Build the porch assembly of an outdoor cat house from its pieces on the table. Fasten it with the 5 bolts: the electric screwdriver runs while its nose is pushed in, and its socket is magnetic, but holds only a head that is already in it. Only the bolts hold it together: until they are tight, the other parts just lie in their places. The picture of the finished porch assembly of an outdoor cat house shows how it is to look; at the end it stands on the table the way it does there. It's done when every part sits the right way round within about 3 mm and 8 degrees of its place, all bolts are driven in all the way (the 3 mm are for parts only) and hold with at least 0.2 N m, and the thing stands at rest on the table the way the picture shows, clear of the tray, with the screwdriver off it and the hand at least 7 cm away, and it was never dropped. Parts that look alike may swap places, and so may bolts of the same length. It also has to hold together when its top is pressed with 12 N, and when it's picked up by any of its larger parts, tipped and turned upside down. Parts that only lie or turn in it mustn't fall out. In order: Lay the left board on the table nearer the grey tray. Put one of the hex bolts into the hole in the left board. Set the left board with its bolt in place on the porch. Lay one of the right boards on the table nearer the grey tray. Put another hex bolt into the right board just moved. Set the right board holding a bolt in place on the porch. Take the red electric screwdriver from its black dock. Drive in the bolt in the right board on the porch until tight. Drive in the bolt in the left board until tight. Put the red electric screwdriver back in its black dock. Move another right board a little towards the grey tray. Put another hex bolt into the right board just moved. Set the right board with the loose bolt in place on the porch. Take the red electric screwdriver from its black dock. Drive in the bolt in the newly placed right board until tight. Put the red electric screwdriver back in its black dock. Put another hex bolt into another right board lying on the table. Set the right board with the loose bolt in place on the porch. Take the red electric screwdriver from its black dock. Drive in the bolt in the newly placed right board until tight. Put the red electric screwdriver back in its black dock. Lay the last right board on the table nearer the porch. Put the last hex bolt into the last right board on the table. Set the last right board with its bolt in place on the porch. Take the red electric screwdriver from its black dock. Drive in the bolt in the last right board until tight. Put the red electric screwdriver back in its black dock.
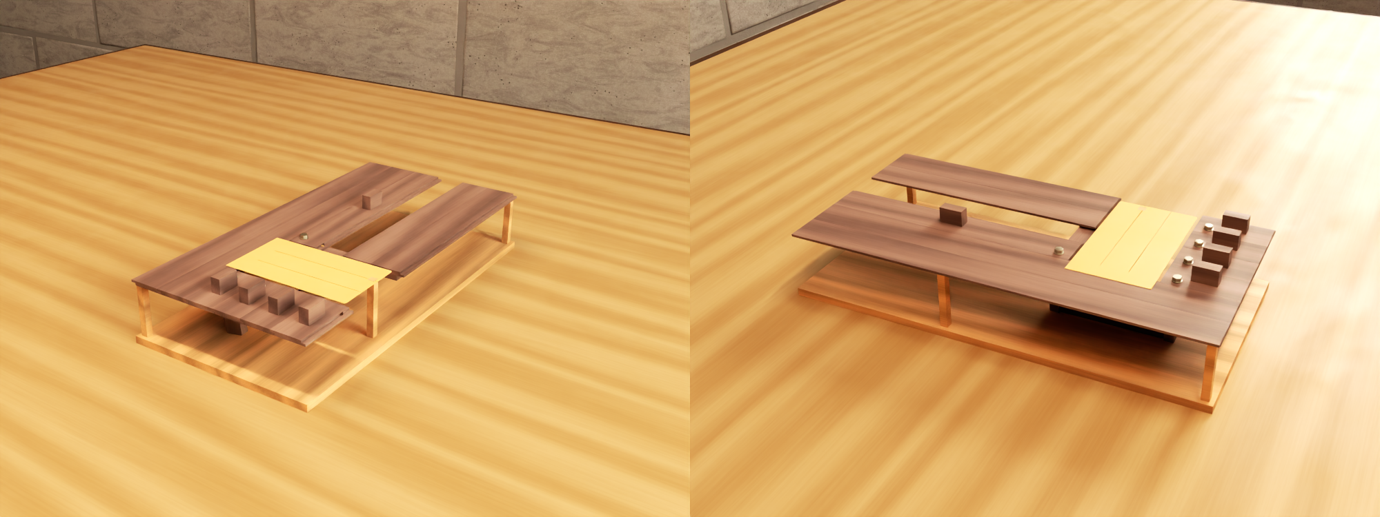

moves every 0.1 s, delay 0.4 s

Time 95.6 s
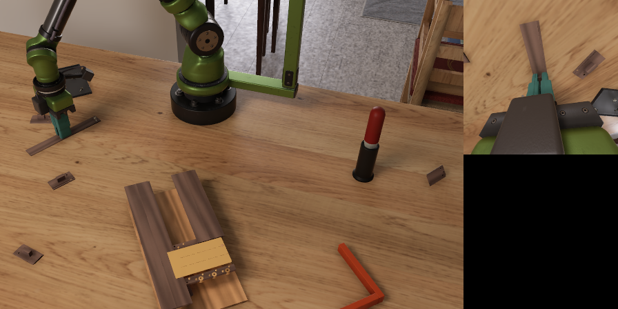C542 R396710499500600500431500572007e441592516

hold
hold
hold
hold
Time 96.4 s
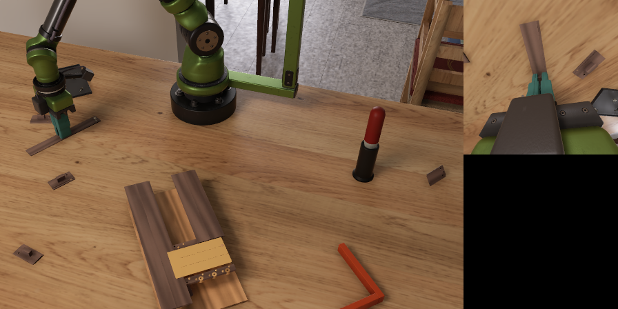C542 R396710499500600500431500572007e441592516

R500499500
R500498500
R500495500
R500492500
R502489498500502500500
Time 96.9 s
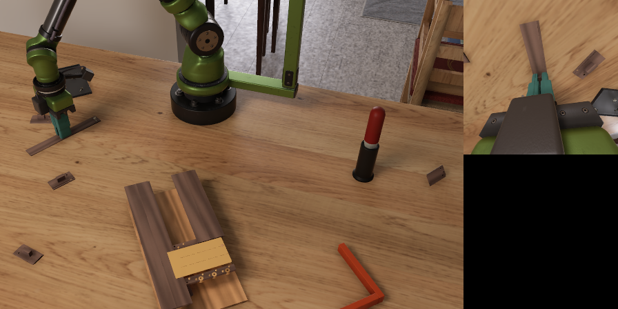C542 R396710499500600500431500572007e441592516

R506486494500505500500
R512484487500510500500
R520484479500515500500
R526483473500520500500
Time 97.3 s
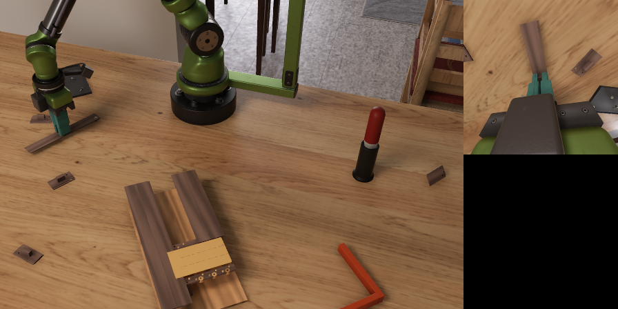C542 R396708499500600500431500573007e442591516

R530483468500524500500
R532484465500526499500
R533487465500526499500
R533488465499527500500
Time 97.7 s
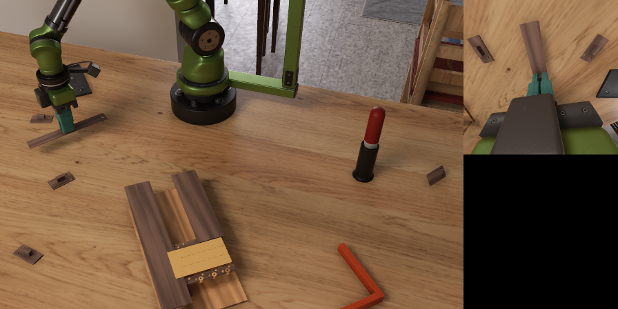C542 R404700491500600500449499586007e452586515

R533490465499527500500
R533492465500526500500
R533493465500526499500
R533493465499527499500
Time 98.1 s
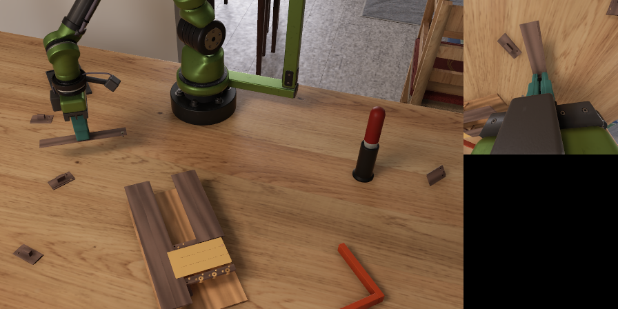C542 R416694478500600501480499598007e460584513

R533493465499527500500
R533493465500527500500
R533494465500526500500
R533495465500526500500
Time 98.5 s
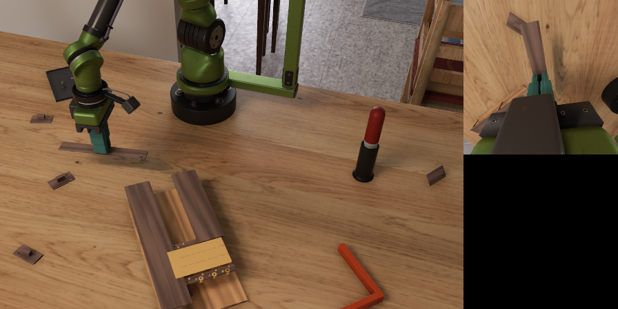C542 R431691463500600501519499598007e466584511

R532497465499527500500
R532499464499527500500
R532501464500527499500
R531503467500525499500
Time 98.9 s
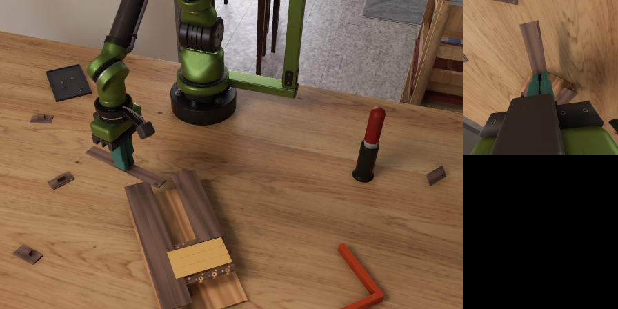C542 R445688447500600501555500583007e470584506

R528507471499522500500
R522510477499517500500
R514512485500512500500
R508511492500507500500
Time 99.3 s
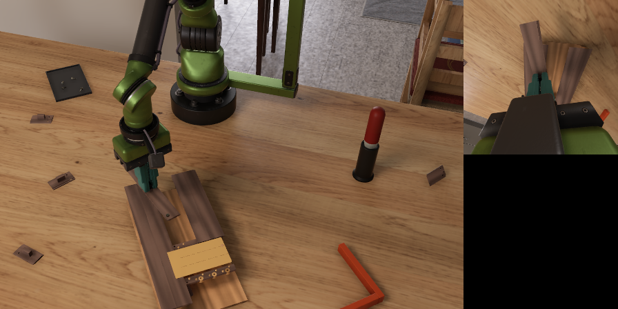C542 R459688432500600501583499555007e474588497

R503509496
R500506499
hold
hold
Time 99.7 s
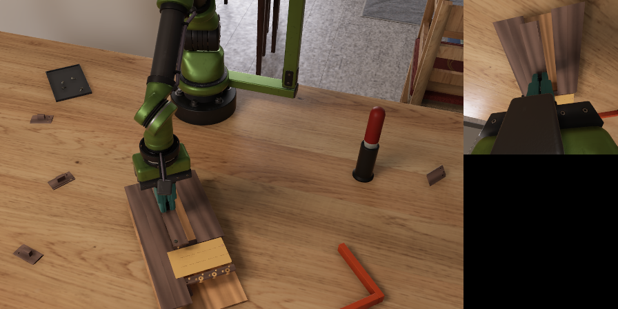C542 R468692423500600501594500534007e478593488

hold
hold
hold
hold
hold
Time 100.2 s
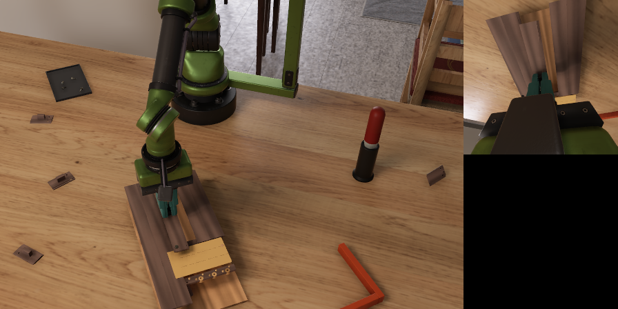C542 R468694423500600500594500534007e478593487

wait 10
R500501502
R498502505
R497503508499500500500
R496504509
R497505507
R498506504
R499505502
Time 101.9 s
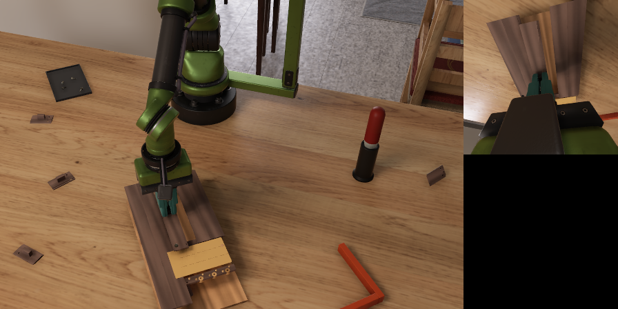C542 R467695425500600500594500534007e478593488

R500505501
R500504500
R500503500
R500502500
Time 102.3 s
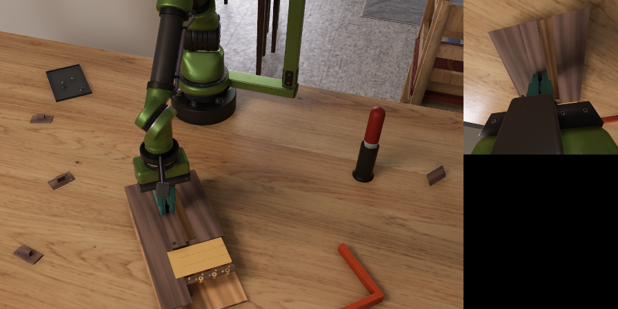C542 R466697427500600499594500534007e477592488

hold
hold
hold
hold
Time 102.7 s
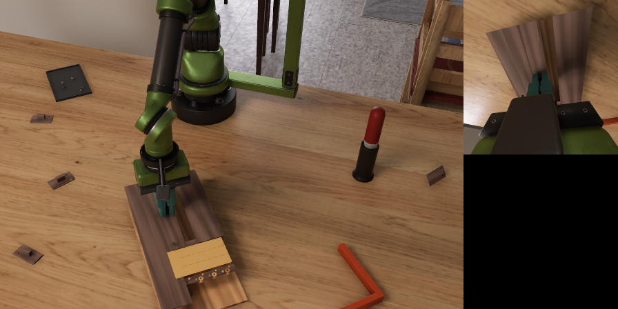C542 R466698427500600500594500534007e477593488

hold
hold
hold
hold
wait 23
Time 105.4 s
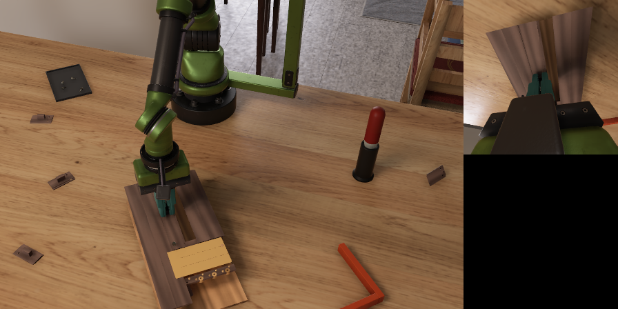C542 R466698427500600499594500534007e477593488

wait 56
R500501500500499500515
R500501500500499500508
R500501500500500500500
hold
hold
hold
hold
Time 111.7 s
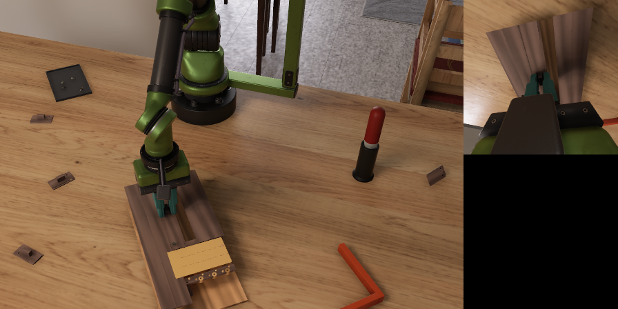C542 R466698427500600500594500534020e477593488

R500498500
R500497500
R500494500
R500491500
